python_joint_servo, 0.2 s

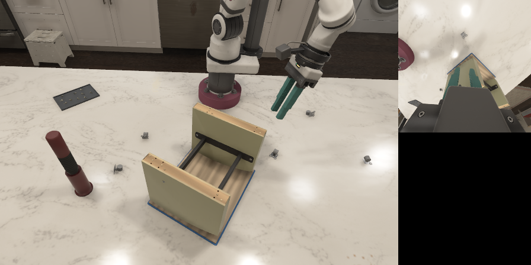R joints -33 13 114 -37 67 -76, 311 123 198, 10 -25 -96, 98 19 6, 23. Camera 796 -96 610, -69 2 -72, -1 100 4
arm.servo_j([-0.570, 0.227, 1.986, -0.641, 1.171, -1.321])
arm.gripper.move(0.023)

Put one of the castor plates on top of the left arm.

arm.servo_j([-0.646, 0.250, 2.071, -0.623, 1.003, -1.455])
